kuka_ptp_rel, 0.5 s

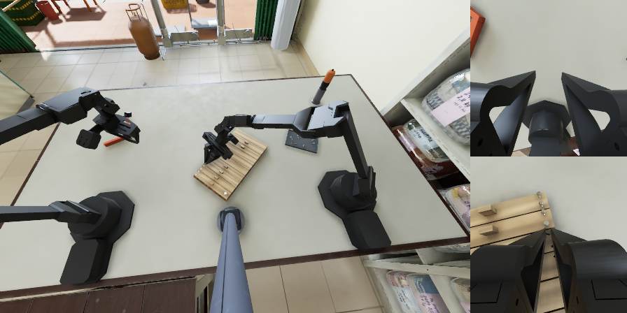R joints 59 41 74 47 57 -92, 249 78 32, -39 54 -75, 81 59 1, 6. L joints 28 -14 120 0 74 -1, 302 342 149, 1 0 -100, -48 -87 -1, 34. Head -6 60. Camera -94 -7 652, 50 -5 -87, -10 -100 0

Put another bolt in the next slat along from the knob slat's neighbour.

R: PTP_REL {A1 -0.37, A2 -0.07, A3 0.79, A4 1.93, A5 -0.32, A6 -1.19}
R: GRIP(1.9)
L: GRIP(33.4)
